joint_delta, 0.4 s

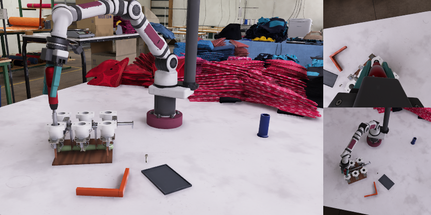R joints 18 39 62 -21 75 -23, 530 -167 246, 25 -7 -97, -27 -96 0, 35. Camera 1215 547 495, -87 -40 -30, -43 90 3

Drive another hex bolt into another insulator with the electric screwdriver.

R500501517511477507490
